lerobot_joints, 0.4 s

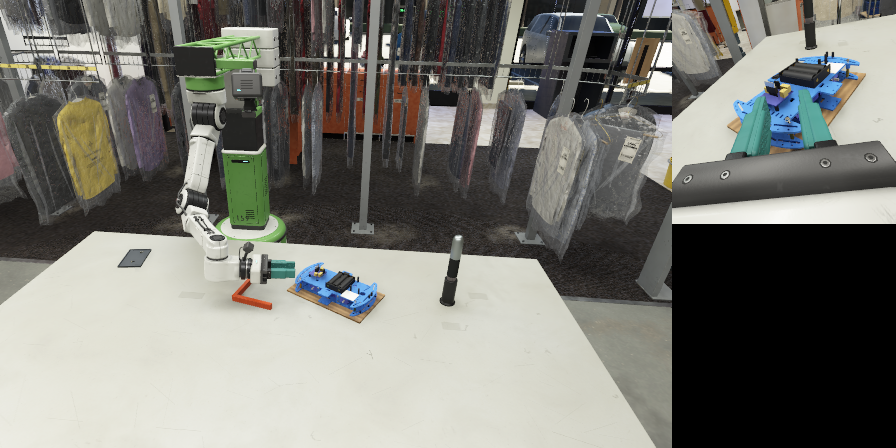R joints 6 42 -49 65 112 -65 98, 839 400 84, -19 98 -9, 98 20 0, 32. Torso joints 393. Base. Camera 1905 609 810, -88 -6 -46, -8 100 2
{"j1.pos": 5.7, "j2.pos": 41.8, "j3.pos": -48.7, "j4.pos": 64.8, "j5.pos": 112.3, "j6.pos": -64.6, "j7.pos": 97.7, "grip.pos": 34, "t1.pos": 392.8, "forward.pos": 0.0, "left.pos": 0.0, "turn_left.pos": 0.0}

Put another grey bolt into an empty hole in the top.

{"j1.pos": 5.7, "j2.pos": 41.8, "j3.pos": -48.6, "j4.pos": 64.9, "j5.pos": 112.2, "j6.pos": -64.6, "j7.pos": 97.9, "grip.pos": 34, "t1.pos": 400.2, "forward.pos": 0.0, "left.pos": 0.0, "turn_left.pos": 0.0}
